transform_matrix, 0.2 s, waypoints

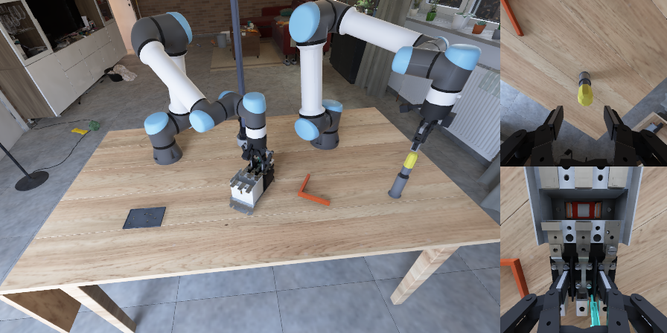R 341 34 126, -2 1 -100, -57 -82 0, 44. L 474 578 266, 0 0 -100, -63 78 0, 60. Camera 1102 -23 760, -76 2 -65, 8 100 -6
right matrix: 0.822 -0.569 -0.017 0.341 -0.569 -0.822 0.010 0.034 -0.019 0.002 -1.000 0.126; gripper: 0.044
left matrix: -0.780 -0.625 -0.005 0.474 -0.625 0.780 -0.003 0.578 0.005 0.001 -1.000 0.266; gripper: 0.060

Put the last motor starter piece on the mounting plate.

right matrix: 0.817 -0.576 -0.017 0.341 -0.576 -0.817 0.010 0.034 -0.019 0.002 -1.000 0.126; gripper: 0.051
